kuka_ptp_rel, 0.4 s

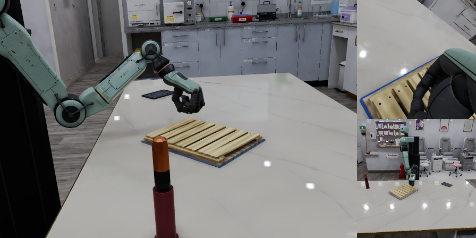R joints -79 21 105 -24 -95 28, 261 560 55, 4 -2 -100, 75 66 2, 0, tips 22 48 128, 25 63 130, 8 53 80, -13 50 71. Torso joints 524. Base. Camera 1287 -96 445, -82 48 -32, 52 85 -5

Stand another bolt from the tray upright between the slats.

PTP_REL {A1 7.36, A2 2.47, A3 -4.58, A4 -3.26, A5 0.04, A6 2.34}
GRIP(0.4)
